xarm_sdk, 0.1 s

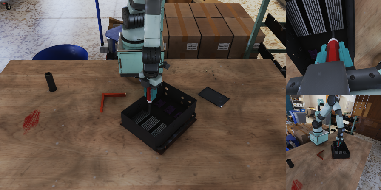R 381 42 167, -1 0 -100, -69 -73 1, 27. Camera 1176 1 897, -74 1 -67, 1 100 0
arm.set_servo_cartesian([381.2, 41.8, 167.1, 179.6, 0.2, -43.3])
arm.set_gripper_position(244)

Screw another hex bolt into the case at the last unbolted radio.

arm.set_servo_cartesian([381.2, 41.9, 166.6, 179.6, 0.2, -43.3])
arm.set_gripper_position(1)
